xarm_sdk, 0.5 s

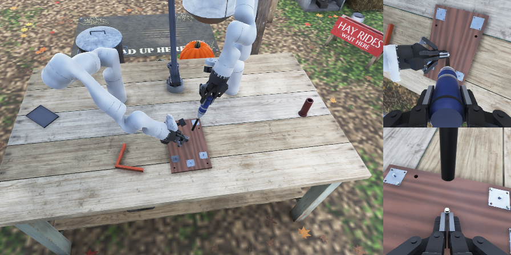R 424 -1 817, -18 68 -71, 97 26 0, 2. L 398 100 1045, 9 -33 -94, -26 90 -34, 34. Camera 1171 -114 1844, -61 12 -78, 15 99 3
right.set_servo_cartesian([423.7, -0.5, 816.5, 179.9, -44.8, 105.0])
right.set_gripper_position(18)
left.set_servo_cartesian([398.0, 100.2, 1045.3, -160.1, -0.3, -163.9])
left.set_gripper_position(339)

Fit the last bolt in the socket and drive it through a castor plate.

right.set_servo_cartesian([423.9, -0.6, 830.5, 180.0, -44.9, 104.9])
right.set_gripper_position(0)
left.set_servo_cartesian([396.7, 105.1, 1038.7, -158.1, 1.6, -169.4])
left.set_gripper_position(5)
